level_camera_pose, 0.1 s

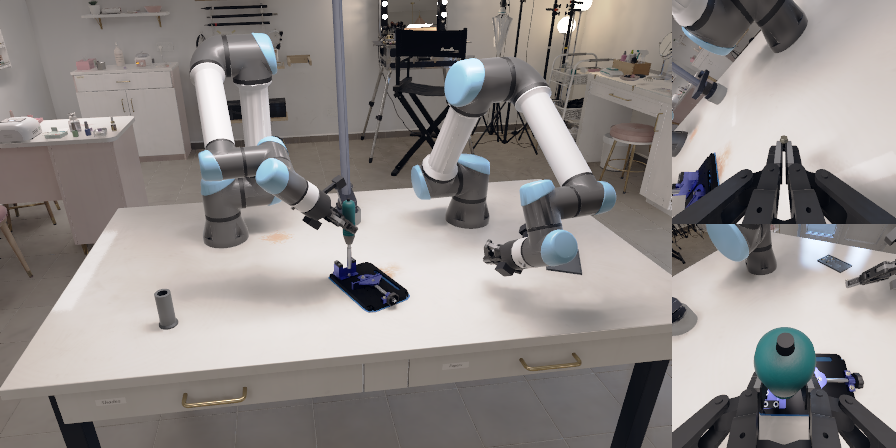R 11 601 1234, 63 67 39, 52 0 -85, 35. L 405 704 1209, -27 55 79, 78 60 -15, 3. Camera 785, -1 44 90, 100 3 0
R503650559563567539552500415035 L601676552473555579578560485003

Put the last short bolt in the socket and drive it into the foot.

R506643557563567539553500415025 L593675549458543580582556514000
